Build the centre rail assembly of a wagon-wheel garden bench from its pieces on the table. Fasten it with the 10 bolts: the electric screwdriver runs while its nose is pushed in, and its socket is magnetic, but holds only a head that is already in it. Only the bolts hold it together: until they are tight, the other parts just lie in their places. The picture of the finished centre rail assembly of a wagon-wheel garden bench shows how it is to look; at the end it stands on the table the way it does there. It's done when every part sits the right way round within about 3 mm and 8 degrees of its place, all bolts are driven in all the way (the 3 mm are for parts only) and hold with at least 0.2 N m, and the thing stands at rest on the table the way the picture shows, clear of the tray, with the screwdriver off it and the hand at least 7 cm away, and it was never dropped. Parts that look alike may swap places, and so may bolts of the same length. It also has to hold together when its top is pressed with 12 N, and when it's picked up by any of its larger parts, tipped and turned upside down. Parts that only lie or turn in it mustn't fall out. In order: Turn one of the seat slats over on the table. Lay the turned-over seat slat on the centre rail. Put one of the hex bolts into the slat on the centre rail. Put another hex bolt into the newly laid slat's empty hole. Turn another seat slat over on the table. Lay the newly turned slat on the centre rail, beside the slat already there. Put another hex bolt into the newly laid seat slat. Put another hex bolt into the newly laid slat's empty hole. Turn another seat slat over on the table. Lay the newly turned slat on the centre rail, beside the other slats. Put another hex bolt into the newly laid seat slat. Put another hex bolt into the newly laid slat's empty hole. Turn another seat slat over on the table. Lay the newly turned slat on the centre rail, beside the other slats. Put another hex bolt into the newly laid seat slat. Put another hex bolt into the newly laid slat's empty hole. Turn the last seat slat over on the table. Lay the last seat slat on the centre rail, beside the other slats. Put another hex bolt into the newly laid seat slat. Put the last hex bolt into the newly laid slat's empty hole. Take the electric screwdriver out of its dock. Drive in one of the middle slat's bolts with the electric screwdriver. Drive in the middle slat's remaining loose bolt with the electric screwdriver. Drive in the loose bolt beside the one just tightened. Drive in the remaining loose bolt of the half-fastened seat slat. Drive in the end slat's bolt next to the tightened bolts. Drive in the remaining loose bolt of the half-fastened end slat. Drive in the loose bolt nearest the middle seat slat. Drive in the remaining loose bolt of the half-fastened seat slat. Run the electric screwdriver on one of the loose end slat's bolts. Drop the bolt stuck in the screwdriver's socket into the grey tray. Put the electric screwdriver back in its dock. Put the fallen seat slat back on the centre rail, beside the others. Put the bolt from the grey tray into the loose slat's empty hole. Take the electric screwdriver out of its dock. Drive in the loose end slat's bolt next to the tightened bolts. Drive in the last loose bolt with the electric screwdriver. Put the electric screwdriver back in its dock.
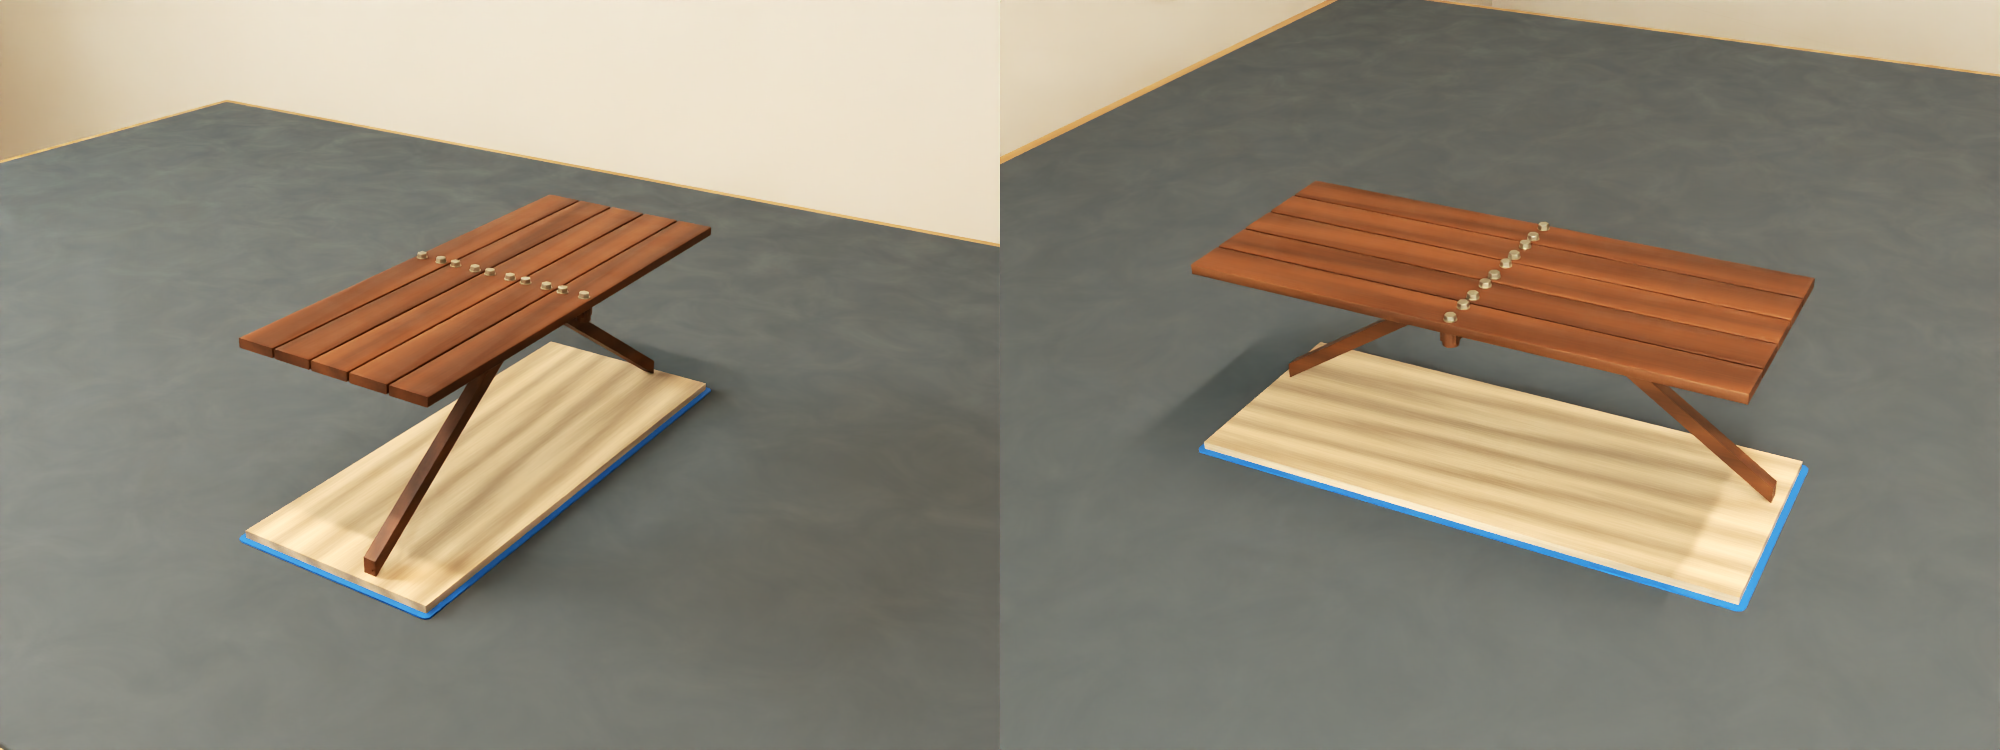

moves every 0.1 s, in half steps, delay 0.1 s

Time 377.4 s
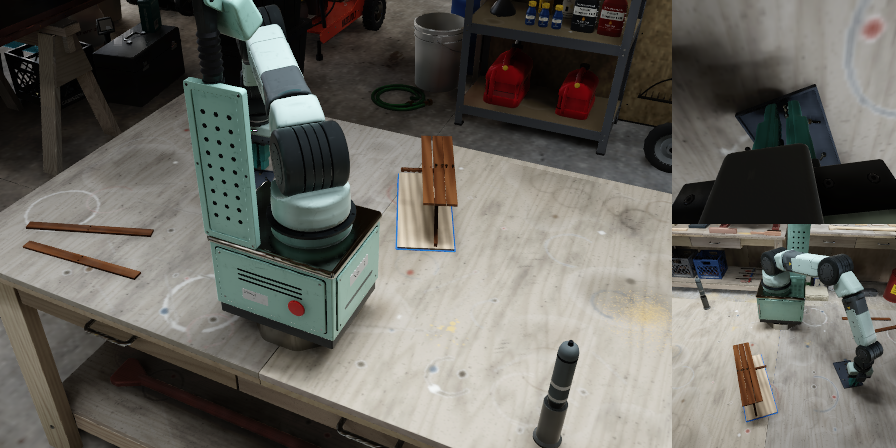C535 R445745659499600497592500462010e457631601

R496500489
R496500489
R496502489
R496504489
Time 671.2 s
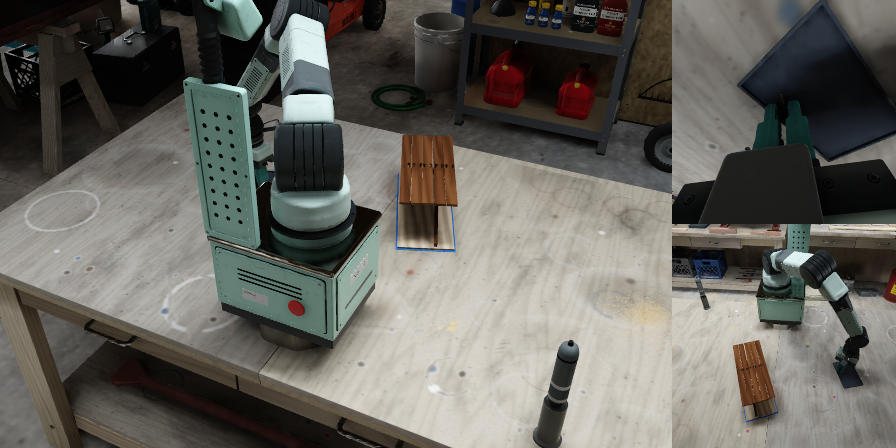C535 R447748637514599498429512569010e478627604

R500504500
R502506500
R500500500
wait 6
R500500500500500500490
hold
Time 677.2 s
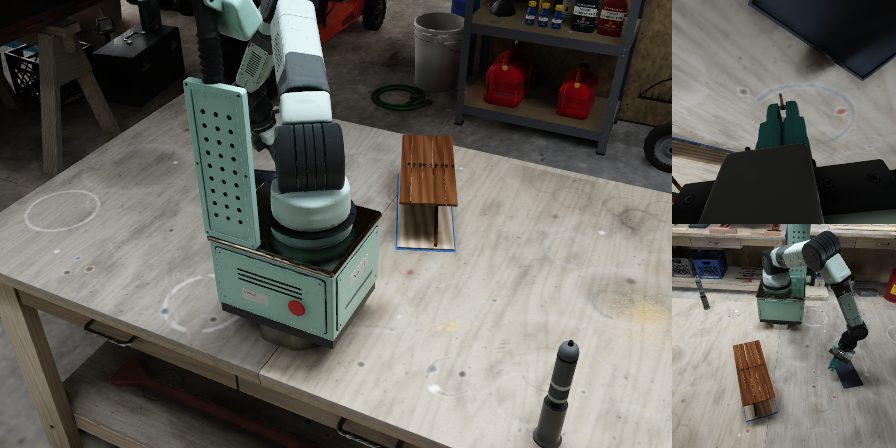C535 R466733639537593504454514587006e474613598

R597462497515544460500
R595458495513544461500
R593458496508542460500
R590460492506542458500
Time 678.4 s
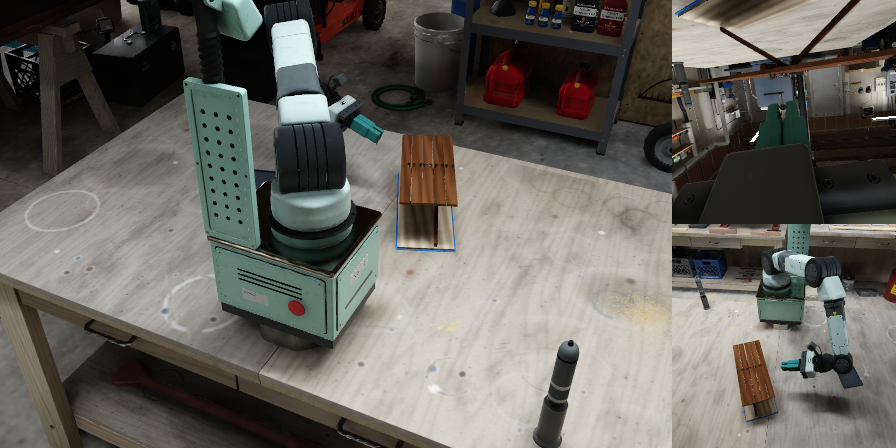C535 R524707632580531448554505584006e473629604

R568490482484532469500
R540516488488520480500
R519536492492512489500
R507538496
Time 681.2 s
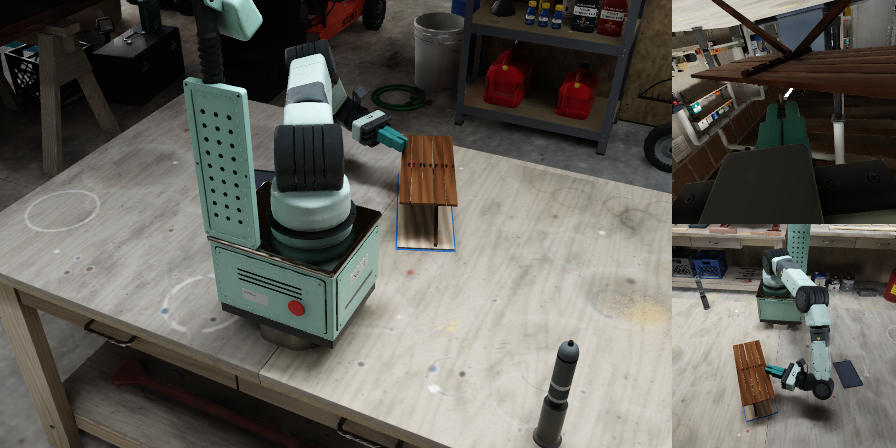C535 R536711627570508429571500571006e483652609

R499506462
R498506458
R499504462
R499504474
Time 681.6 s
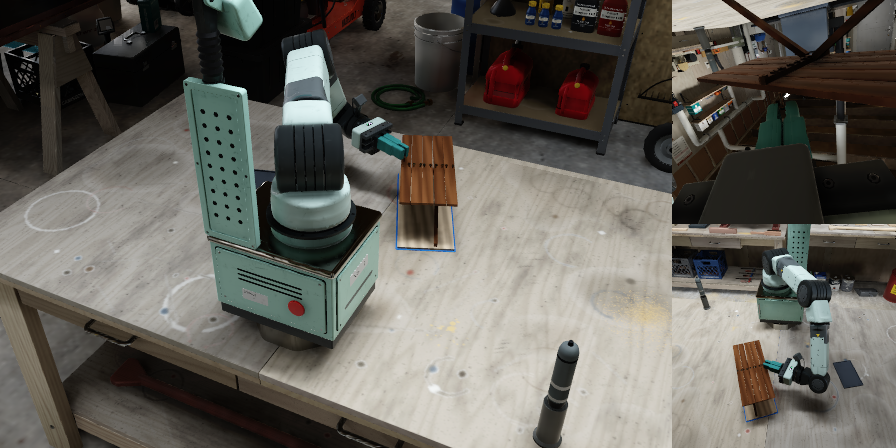C535 R536712619570508429571500571006e481647609

R499502486
R499502494
hold
hold
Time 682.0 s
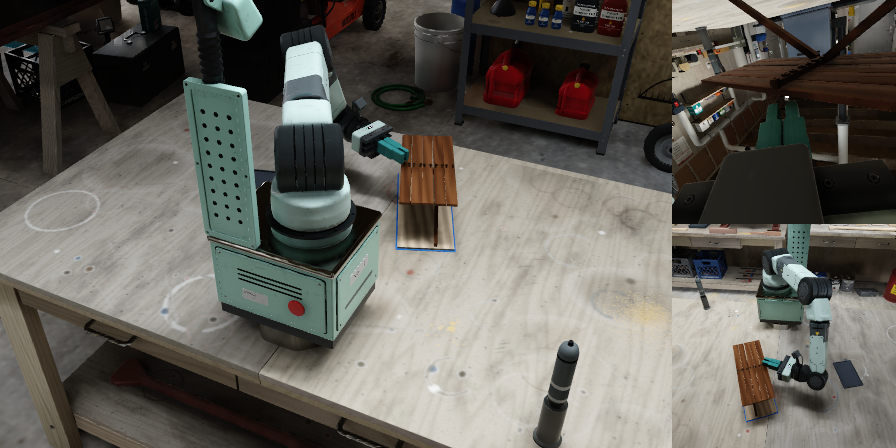C535 R536713616570508429571500570006e481645608

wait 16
R498500500502502498500
R496500501504502497500
hold
hold
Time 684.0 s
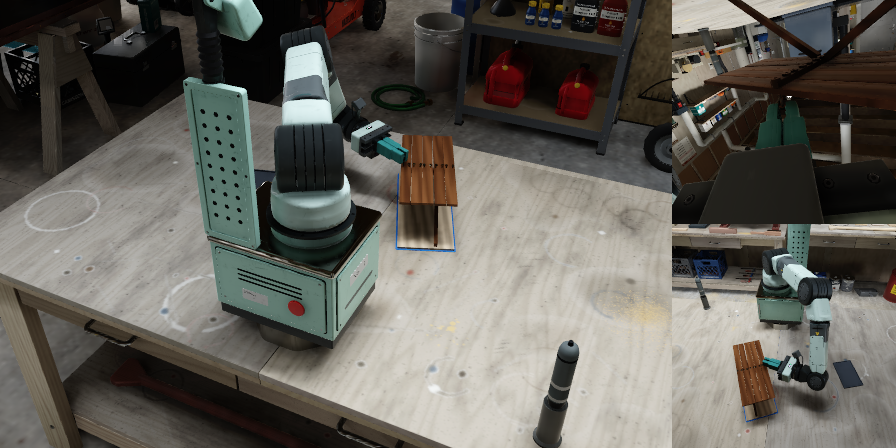C535 R535713616570509429572498570006e481645608

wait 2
R498502500
R498504500
R498504500
R500504500
R500504502
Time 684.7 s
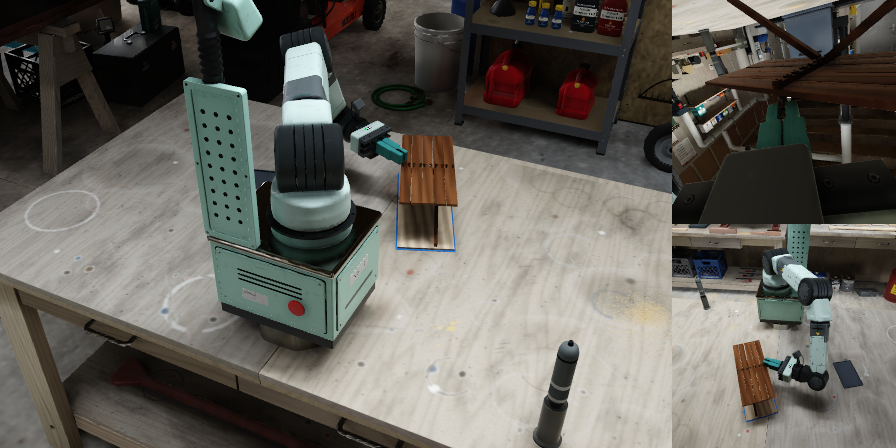C535 R535713616570509429572498570006e480645608

hold
R502504500
R502504498
R500504498
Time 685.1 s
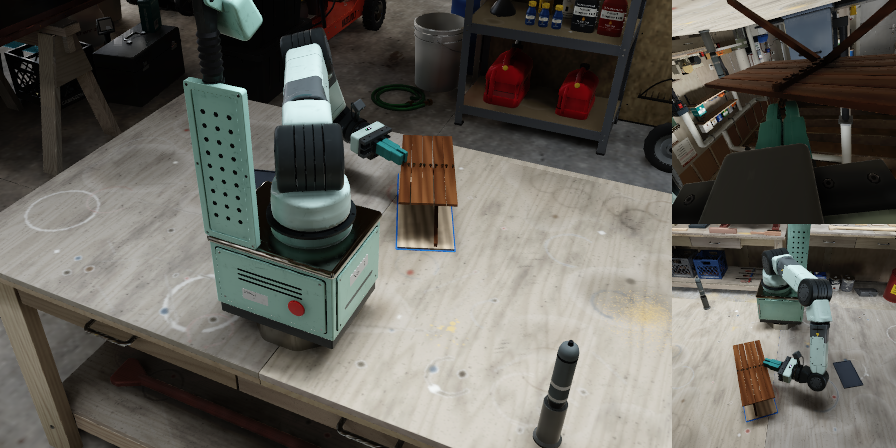C535 R535714617570509429572498570006e481646608

R500504498
hold
R500502500
R498502500
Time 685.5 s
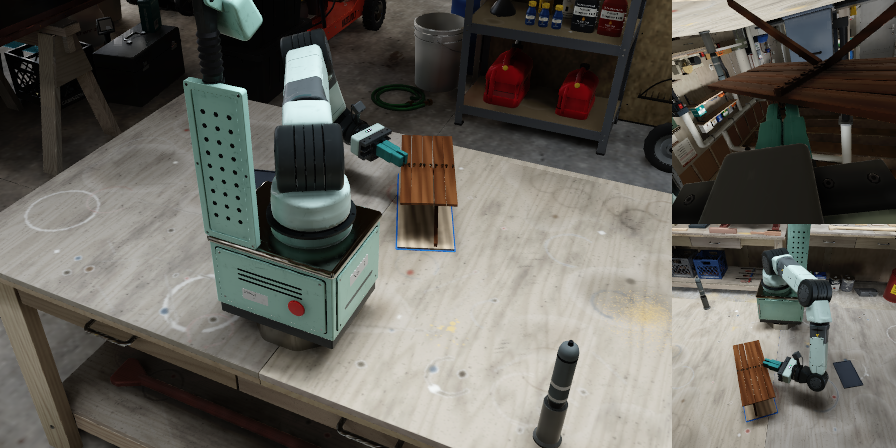C535 R535715616570509429572498570006e481647609

hold
R500502500
R500504500
hold
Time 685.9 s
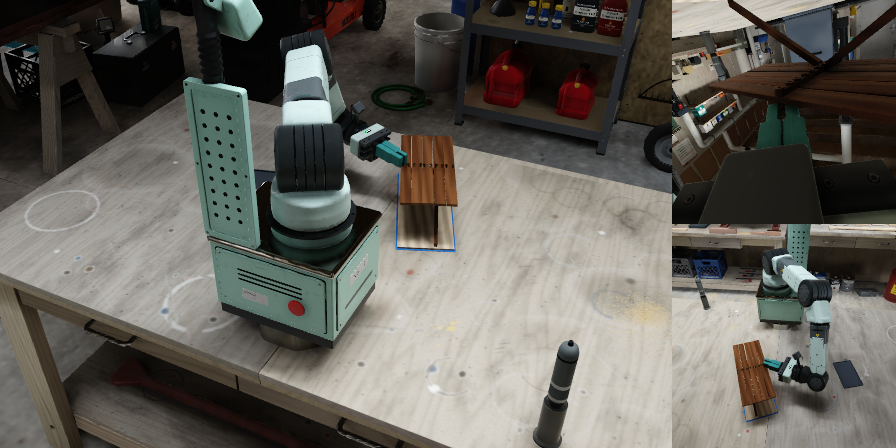C535 R535715616570509429572498570006e481647609

R500500500
hold
hold
hold
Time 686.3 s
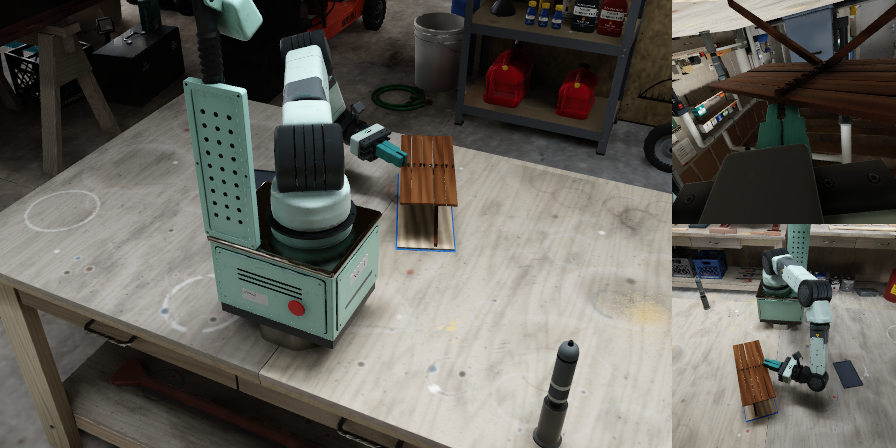C535 R535715616570509429572498570006e481647609

hold
hold
hold
hold
hold
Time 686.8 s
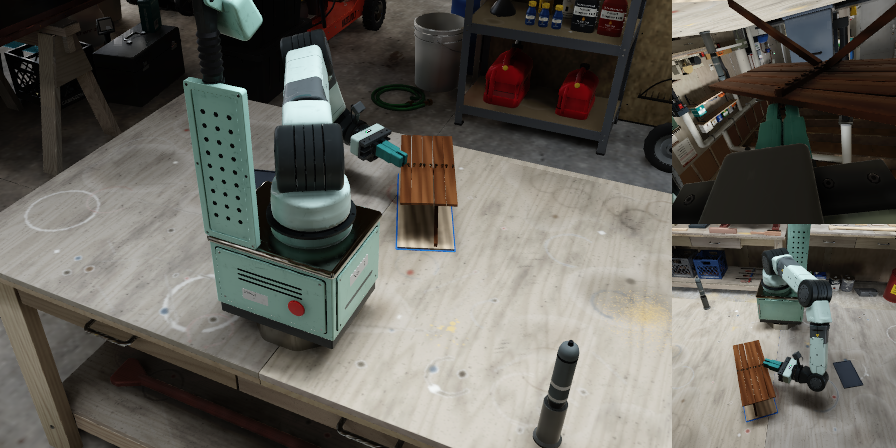C535 R535715616570509429572498570006e481647609

hold
hold
hold
hold
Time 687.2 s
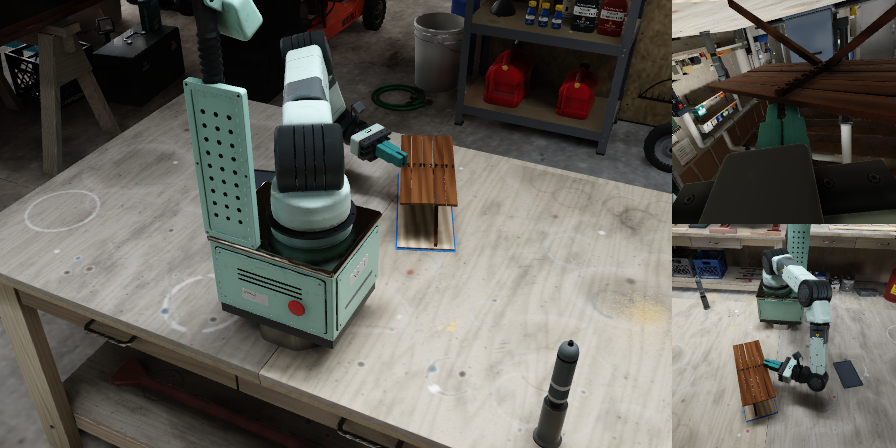C535 R535715616570509429572498570006e481647609

hold
hold
hold
hold
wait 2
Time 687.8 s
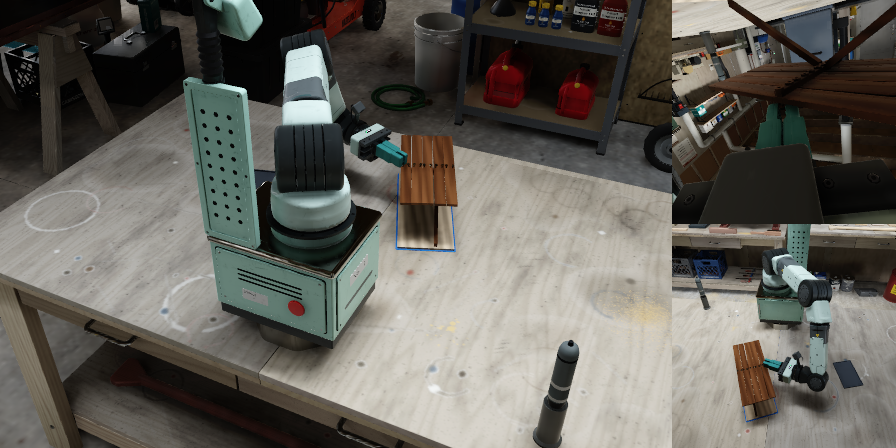C535 R535715616570509429572498570006e481647609

hold
hold
hold
R500498502
hold
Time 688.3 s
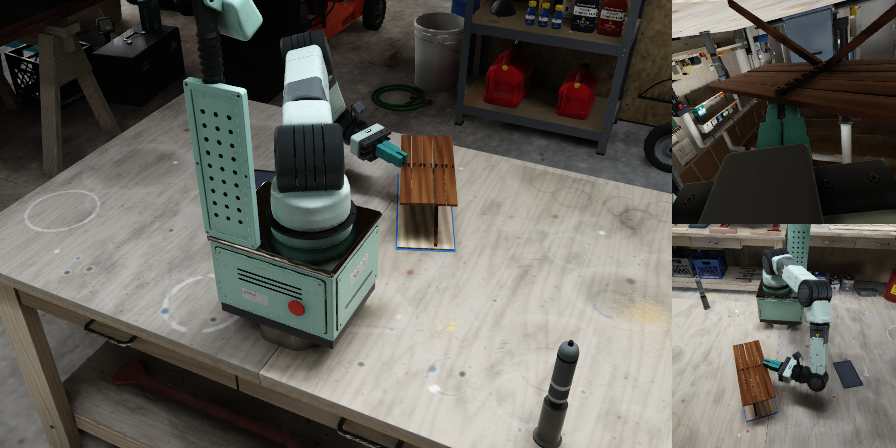C535 R535715616570509429572498570006e481647609

hold
hold
R500498500496498501500
R500498500496496501500
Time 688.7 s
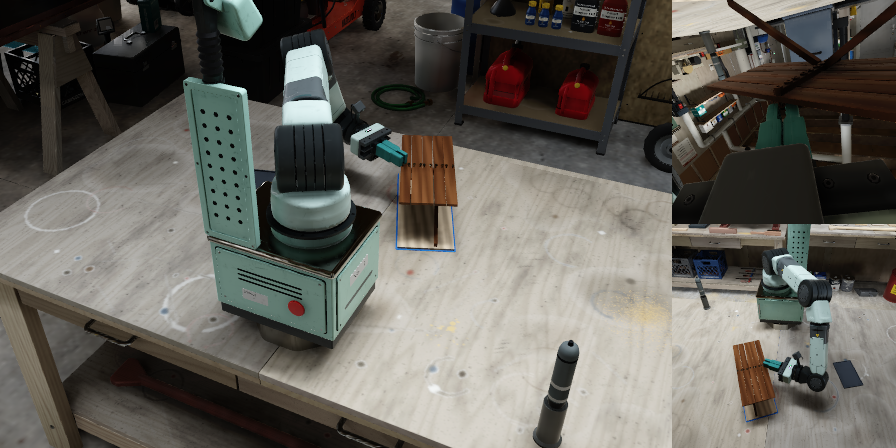C535 R535715617570508429571499570006e481647609

hold
hold
hold
hold
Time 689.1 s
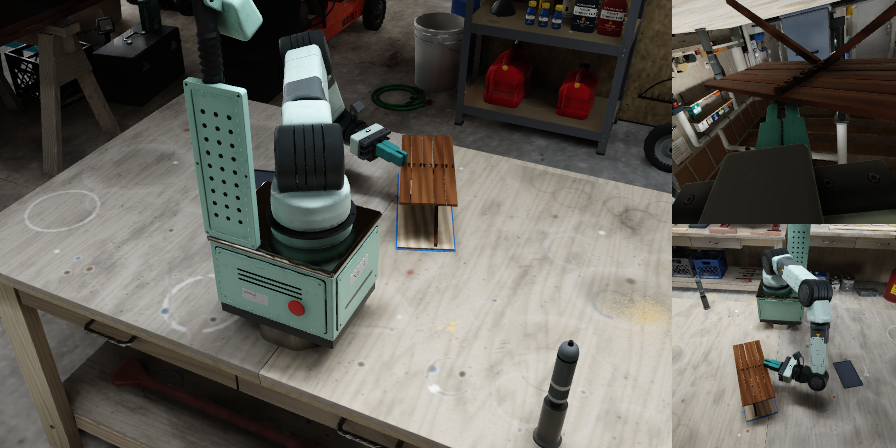C535 R535715617571508430570500571006e480647608

hold
R498502500
hold
R500504500
hold
R502502500
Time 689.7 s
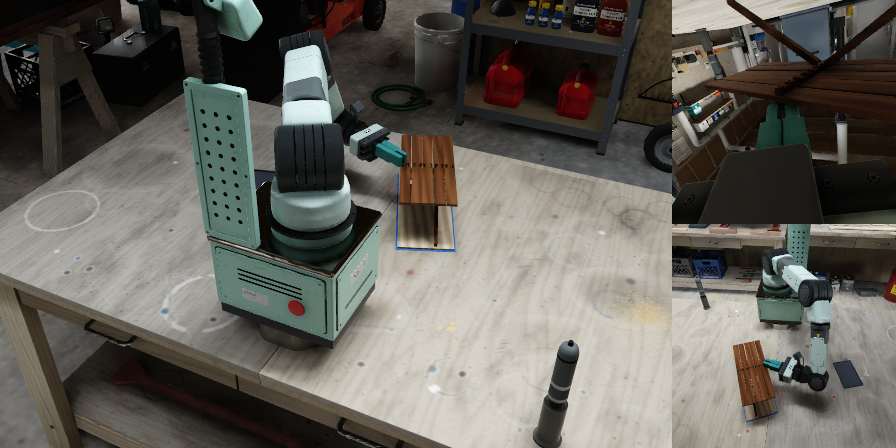C535 R535715617571508430570500571006e480647609

R500502500
R500504500
hold
R500500500
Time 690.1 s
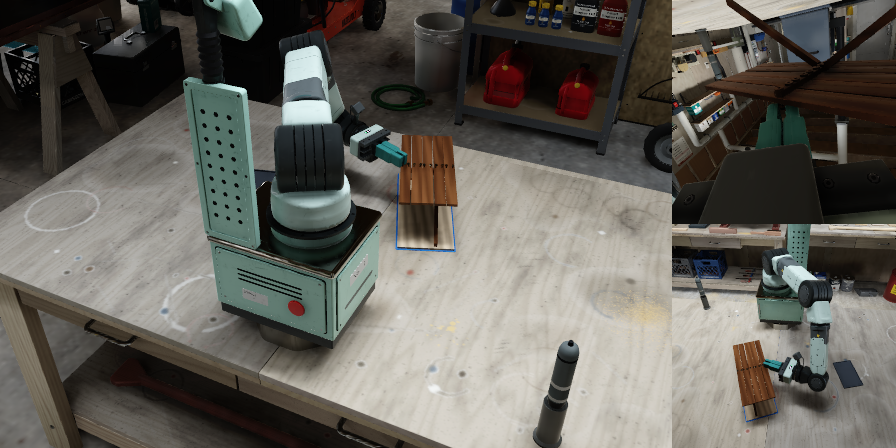C535 R535715617571507430570500571006e480647609

hold
hold
hold
hold
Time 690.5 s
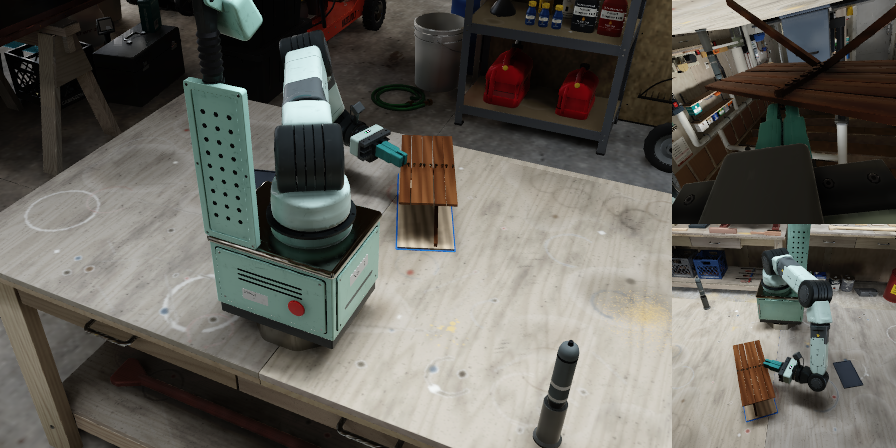C535 R535715617571508430570500571006e480647609

hold
hold
hold
hold
hold
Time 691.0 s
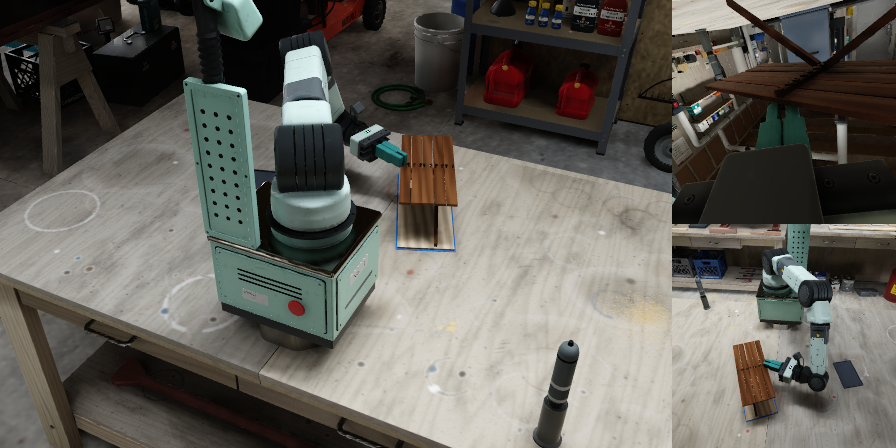C535 R535715617571508430570500571006e480647609

hold
hold
hold
hold
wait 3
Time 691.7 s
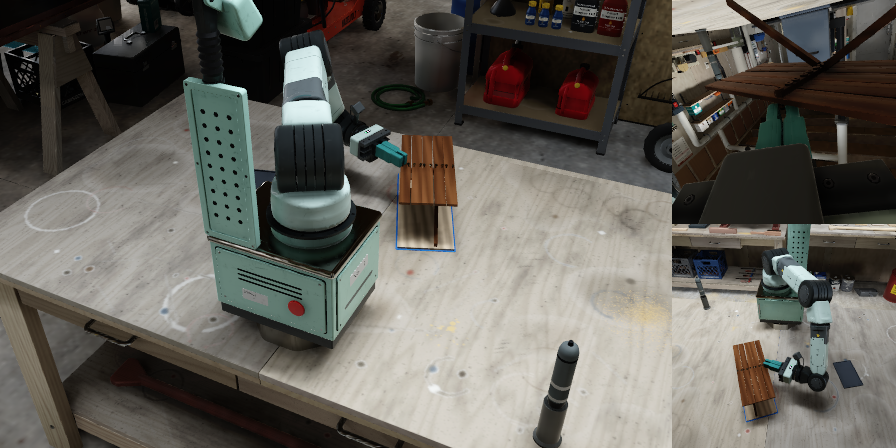C535 R535715617571508430570500571006e480647609

hold
hold
hold
hold
hold
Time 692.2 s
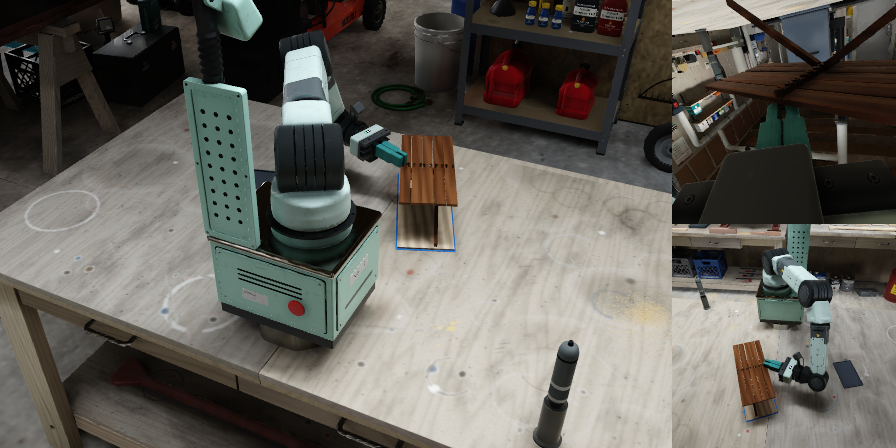C535 R535715617571508430570500571006e480647609

hold
hold
hold
hold
hold
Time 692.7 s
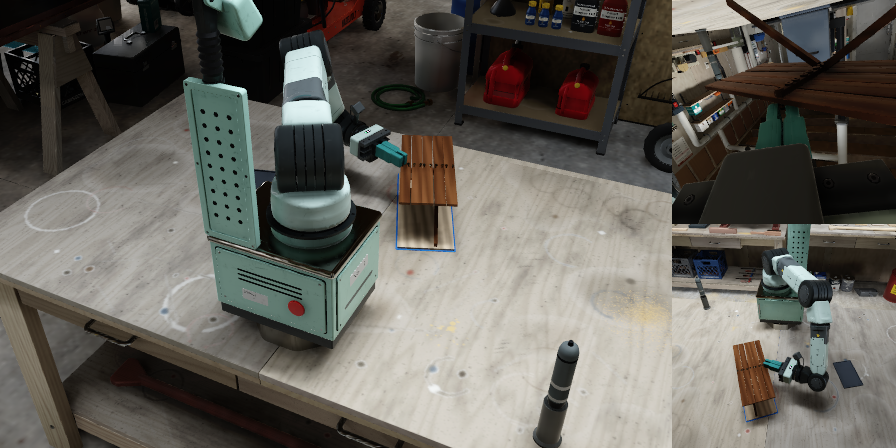C535 R535715617571508430570500571006e480647609

hold
hold
hold
hold
